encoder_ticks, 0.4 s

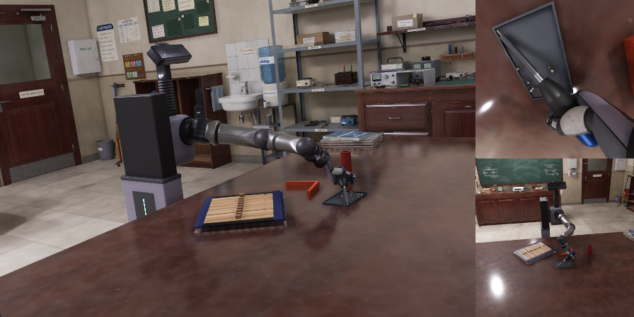R joints 64 65 -76 56 -32 78 -55, 97 -825 56, 45 -88 -15, 16 24 -96, 0, tips 13 41 102, 17 49 103, 3 36 103, -10 45 101. Torso joints 611. Base. Camera -1496 -1586 526, 76 61 -20, 60 -79 -11
2777,2791,1181,2690,1689,2940,1417,0,13,41,102,17,49,103,3,36,103,-10,45,101,611,0,0,2048

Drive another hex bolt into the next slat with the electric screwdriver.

2799,2754,1123,2748,1702,2976,1436,0,12,48,99,17,42,101,5,30,100,-10,45,101,611,0,0,2048
